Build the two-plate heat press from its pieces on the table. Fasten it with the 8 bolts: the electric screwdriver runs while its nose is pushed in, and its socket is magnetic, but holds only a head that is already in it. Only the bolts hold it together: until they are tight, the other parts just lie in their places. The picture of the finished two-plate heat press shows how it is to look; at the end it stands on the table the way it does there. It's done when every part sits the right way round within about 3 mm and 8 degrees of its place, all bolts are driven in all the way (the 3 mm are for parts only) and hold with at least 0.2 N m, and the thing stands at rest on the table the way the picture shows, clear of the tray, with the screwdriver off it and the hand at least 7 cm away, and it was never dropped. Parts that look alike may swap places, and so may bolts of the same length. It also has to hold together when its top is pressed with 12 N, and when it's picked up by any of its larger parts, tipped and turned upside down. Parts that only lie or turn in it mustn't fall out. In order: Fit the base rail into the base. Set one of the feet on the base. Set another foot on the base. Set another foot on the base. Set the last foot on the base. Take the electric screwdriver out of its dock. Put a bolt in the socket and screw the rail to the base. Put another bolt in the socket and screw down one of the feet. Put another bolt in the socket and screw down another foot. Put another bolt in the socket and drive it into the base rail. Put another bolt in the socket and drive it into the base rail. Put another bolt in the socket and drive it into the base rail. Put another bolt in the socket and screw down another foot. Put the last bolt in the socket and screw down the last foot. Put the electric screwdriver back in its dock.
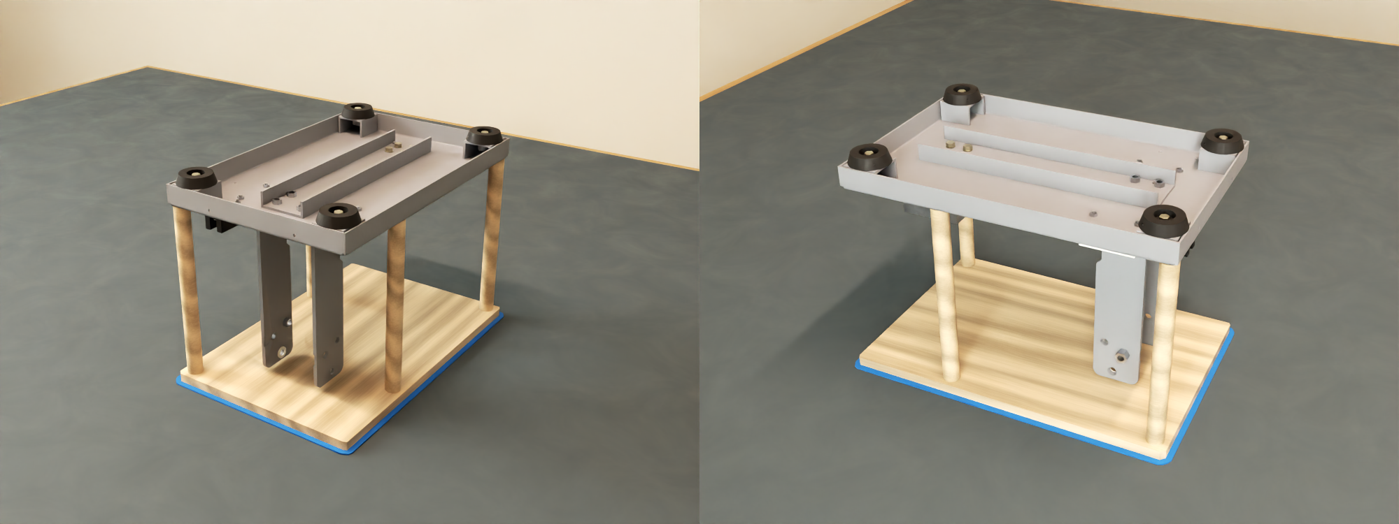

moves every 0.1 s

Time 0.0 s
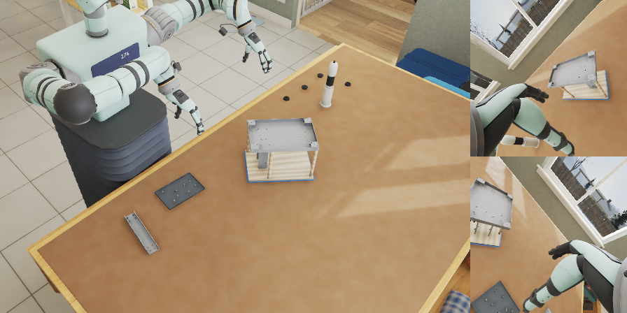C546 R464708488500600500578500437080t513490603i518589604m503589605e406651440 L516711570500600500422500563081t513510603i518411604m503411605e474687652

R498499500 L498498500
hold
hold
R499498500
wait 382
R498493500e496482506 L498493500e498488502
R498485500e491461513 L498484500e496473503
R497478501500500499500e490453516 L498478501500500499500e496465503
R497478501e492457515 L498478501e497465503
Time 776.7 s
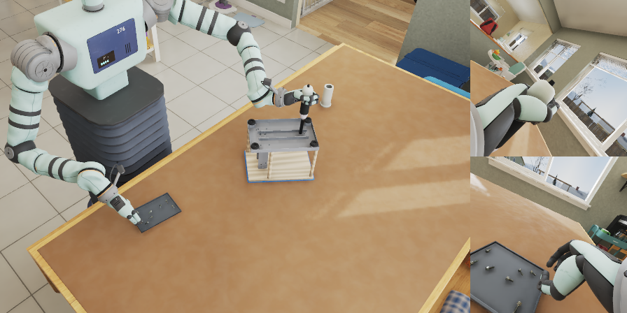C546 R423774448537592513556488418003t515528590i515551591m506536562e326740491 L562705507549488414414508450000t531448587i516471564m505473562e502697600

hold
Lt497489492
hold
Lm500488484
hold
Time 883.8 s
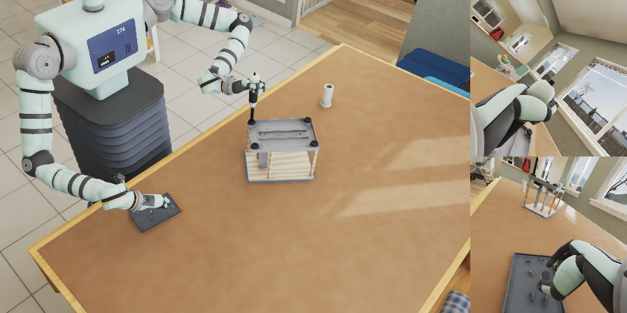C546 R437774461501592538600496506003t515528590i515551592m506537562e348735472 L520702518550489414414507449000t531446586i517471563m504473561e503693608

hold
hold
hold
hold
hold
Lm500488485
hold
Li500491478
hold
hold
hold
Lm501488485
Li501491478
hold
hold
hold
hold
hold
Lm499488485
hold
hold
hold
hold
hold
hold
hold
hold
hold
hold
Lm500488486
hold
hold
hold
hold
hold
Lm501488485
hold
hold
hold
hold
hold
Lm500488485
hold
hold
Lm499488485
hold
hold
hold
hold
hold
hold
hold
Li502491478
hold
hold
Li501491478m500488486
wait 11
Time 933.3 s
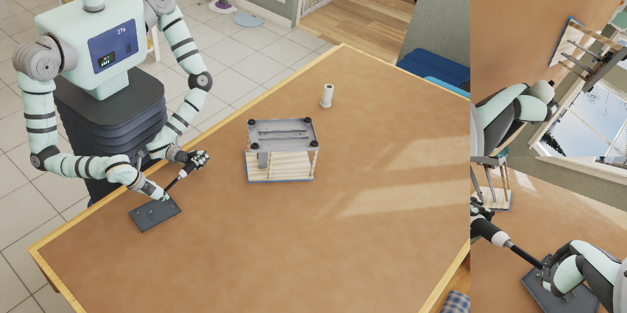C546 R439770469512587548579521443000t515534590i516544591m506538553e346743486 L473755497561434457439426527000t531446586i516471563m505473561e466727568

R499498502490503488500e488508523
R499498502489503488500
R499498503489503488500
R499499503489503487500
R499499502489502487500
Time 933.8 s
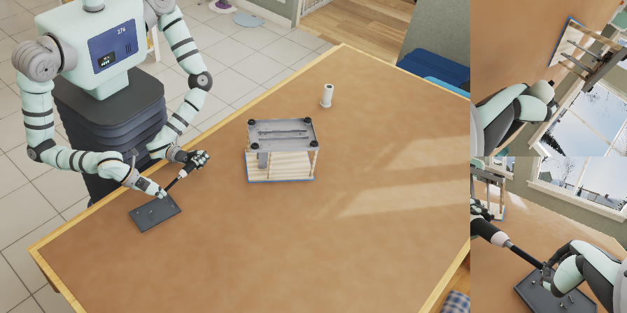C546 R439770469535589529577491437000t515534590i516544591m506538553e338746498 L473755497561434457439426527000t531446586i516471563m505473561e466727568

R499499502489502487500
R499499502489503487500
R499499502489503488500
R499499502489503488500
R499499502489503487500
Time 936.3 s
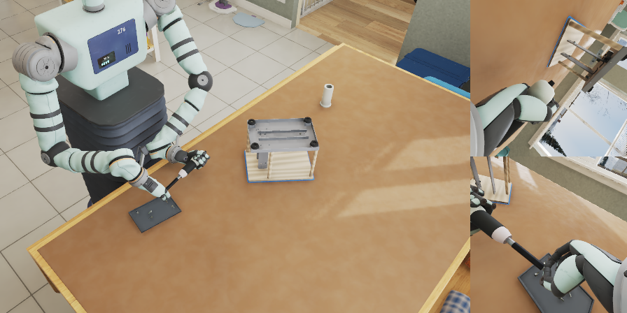C546 R439770470505591540579521443000t515535590i517544591m506537556e352746493 L473755497561434457439426527000t531446586i516471563m505473561e467727568

R500497500505499507500
hold
hold
hold
R500498501500499500500
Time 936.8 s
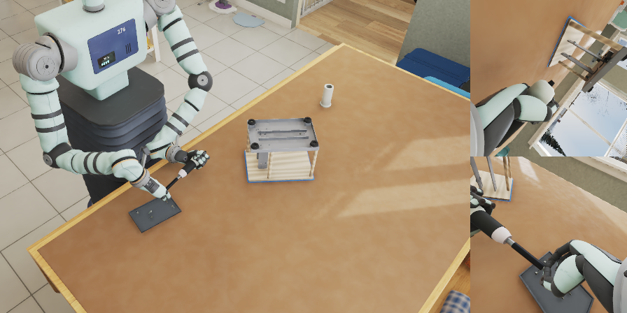C546 R439770470501590543578526444000t515535590i517544591m506537557e354745491 L473755497561434457439426528000t531446586i516471563m505473561e467727568

hold
hold
hold
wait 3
Ri500498499
Rt500499500i500501500m500500502
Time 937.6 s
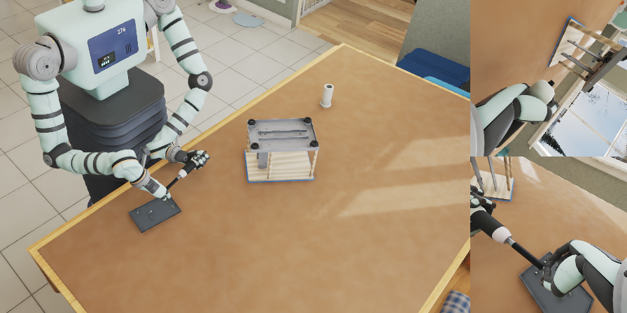C546 R439770469501590543579526444000t515535590i516544591m506537557e354745490 L473755497561434457439426528000t531446586i516471563m505473561e467727568

R499498500t500495500i499505500m500500505 Lm499487487
R497499498t500493501i499507501
R496500493m500500504 L499497501
R496501487 L499494500
R498502482i499501500 L498491498
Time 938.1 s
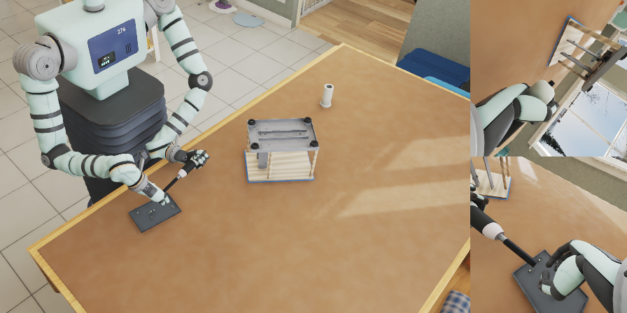C546 R438771465501590544579526444002t515529591i515550592m506536562e354744489 L473754497561434457439426527000t530446586i516471563m504473561e467727568

R503504479 L496487496m501488486
R508504478 L495484495
R510504478 L495484495e502494494
R509503481 L496486496
R506502485 L497488497
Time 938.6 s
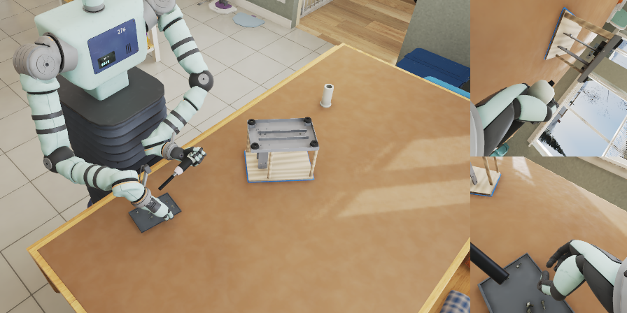C546 R442774453500590544579527445003t515528591i515551592m506536562e359741482 L471747493562434457439426527000t531446586i516471563m505473561e467725566

R504501490 L498491499
L498494500
hold
hold
hold
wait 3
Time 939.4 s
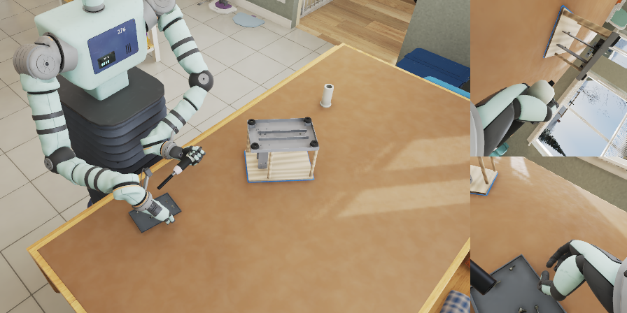C546 R443774451501590543579526444003t515528591i515551592m506536562e360740481 L470745493561434457439426527000t531446586i516471563m505473561e467725566

hold
hold
hold
hold
hold
hold
hold
hold
hold
hold
hold
hold
hold
hold
hold
hold
Lm500488485
hold
hold
hold
hold
hold
hold
hold
hold
hold
hold
hold
Lm501488486
hold
hold
hold
hold
Lm500488486
hold
hold
hold
hold
hold
hold
hold
hold
hold
hold
hold
hold
hold
hold
hold
Lm500488486
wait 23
Lm500487487
hold
hold
hold
Lm500488486
hold
hold
hold
hold
hold
hold
hold
hold
L501497503
L504495506
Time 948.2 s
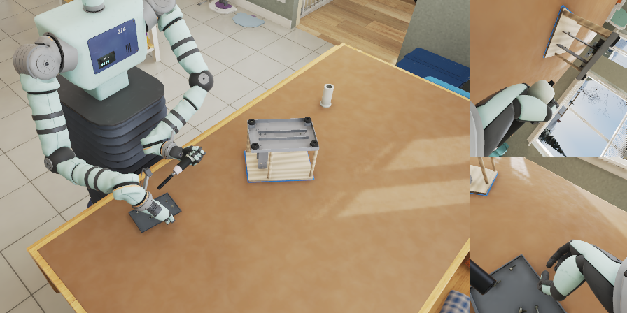C546 R443774451501590543579526444003t515528591i515551592m506536562e360740481 L470745493561434457439426527000t531446586i516471563m504473561e468725566

L508492511
L512487518e519495513
R498498503 L516484522
R495497508 L517483523
R491497514 L514485520
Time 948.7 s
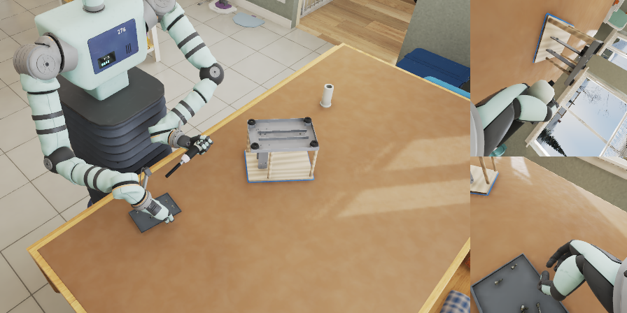C546 R442774452501590543579526444003t515528591i515551592m506536562e359741481 L477739502562434457439425527000t531446586i516471563m504473561e478722575

R488497519 L509489514e512494510
R487497520 L505493508
R489497517
R492498512
L500498501
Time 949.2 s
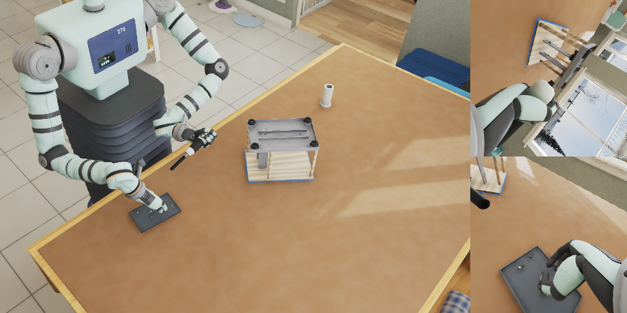C546 R436773461501590543579526444003t515528591i515551592m506536562e352744487 L480737506561434457439426528000t531446586i516471563m504473561e481721578

hold
hold
hold
hold
hold
hold
Lm501488485
hold
hold
hold
hold
hold
Lm500488486
hold
hold
hold
hold
hold
hold
hold
hold
Lm500488486
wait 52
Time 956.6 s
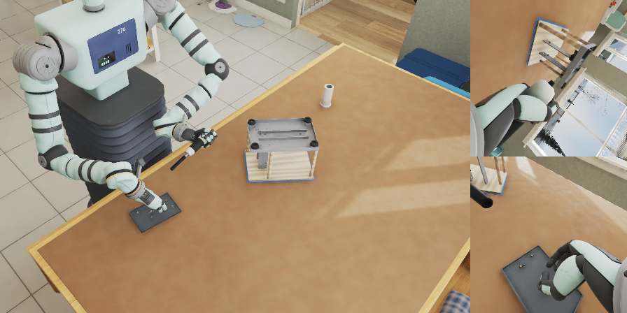C546 R436773461501590543579526444003t515528591i515551592m506536562e352744487 L480737506561434457439426527000t531446586i516471563m505473561e481721578

R496498500499502498500
R490499498497504495500
R484499496494506492500
R479499493492508489500
R477500493491508488500
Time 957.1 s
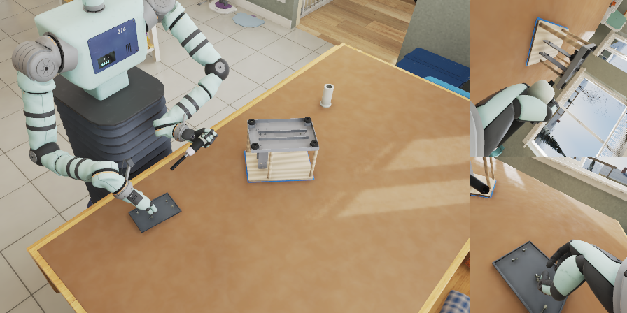C546 R429774458517593534575510435003t515528591i515551592m506536562e343745493 L480737506561434457439426528000t531446586i516471563m505473561e481721578

R480500494492507490500 Lm500487487
R487499496495505493500
R494499499
R499499501499501499500
R500499501 Lm500488486
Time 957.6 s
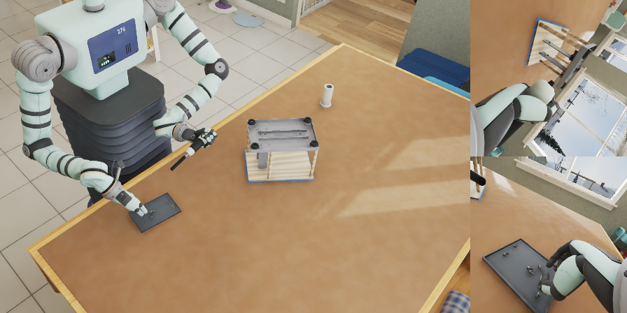C546 R425774456527593526571499430003t515528591i515551592m506536562e335746500 L480737506561434457439426527000t531446586i516471563m505472561e481721578

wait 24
Lm501488485
hold
hold
hold
hold
hold
Lm500488486
hold
hold
hold
hold
hold
hold
hold
hold
Lm500488486
hold
hold
hold
hold
hold
hold
hold
hold
hold
hold
hold
hold
hold
hold
hold
hold
hold
hold
hold
hold
hold
hold
Lt497490494
hold
hold
hold
hold
hold
hold
hold
hold
hold
hold
R500499502 L500499500
R502502503500499500500 L499501497501501502500
R504505504e506502504 L499505493502504503500t498490493
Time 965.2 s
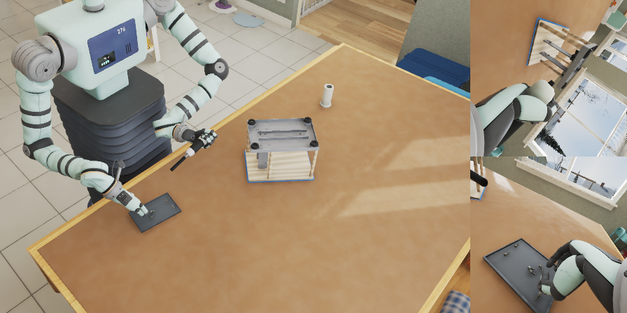C546 R425775457527593526572499430003t515528591i515551592m506536562e335746500 L480737505562434457440425527000t530446586i516471563m505473561e481721577

R505507506500499500500 L499510485504507505500
R506509507 L499515479507508507500
R506509507500499500500 L498518476508509509500t498490494
R504507506 L498519474508511509500
R501506504 L498518475508511509500e500494492
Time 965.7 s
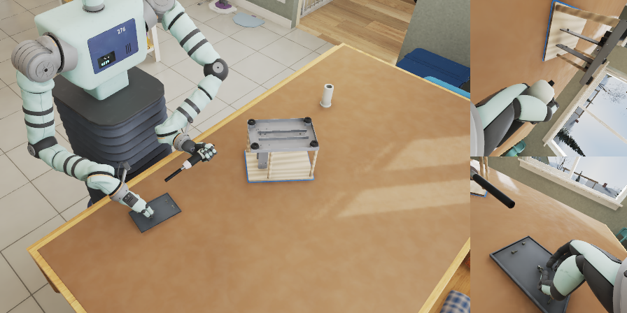C546 R428780459526593527573499431003t515528591i515551592m506536562e338747503 L480747493560447441453416527000t531446586i516471563m505473561e481717572

R500504502 L499515479508509508500i501491478
R500502501 L499510486506507506500
L499505493504505504500
L499502498
L500499500
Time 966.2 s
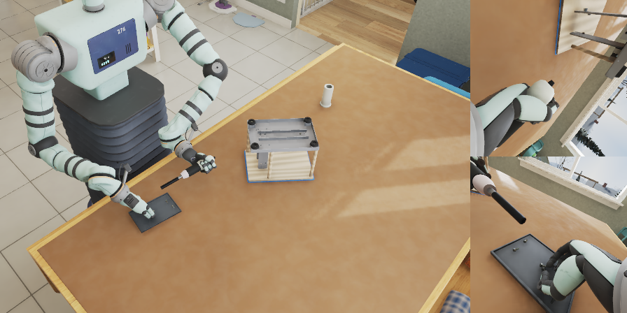C546 R428782460526593527573499431003t515528591i515551592m506536562e338747503 L479754485558457430462411524000t531446587i516471563m505473561e480716570

R499498501
hold
hold
L499498501500500501500
hold
hold
hold
hold
hold
hold
hold
hold
hold
Lm500488487
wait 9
Lm500488486
Lt497490493
hold
hold
hold
hold
hold
hold
hold
Lt498490494
Li502491478
hold
hold
hold
hold
hold
hold
Li501491478
hold
hold
hold
hold
hold
hold
hold
Lt498490493
hold
hold
hold
hold
hold
Lm501488486
hold
hold
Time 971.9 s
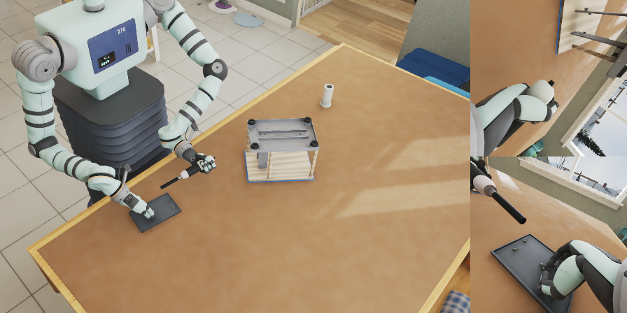C546 R428781460526593527573499431003t515528591i515551592m506536562e337747503 L479754485558458430463410524000t531446586i516471563m505473561e480716570

hold
hold
hold
Lm500488485
hold
hold
hold
hold
hold
Lm500488486
hold
hold
hold
hold
hold
hold
hold
Lt497490494
hold
hold
hold
hold
hold
hold
hold
hold
Lm499488486
hold
hold
Lm500488486
hold
hold
hold
hold
Lm501488486
hold
hold
Lt498490493
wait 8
Lm500488487
hold
hold
hold
hold
hold
hold
Lm500488486
hold
hold
hold
hold
hold
L498500498
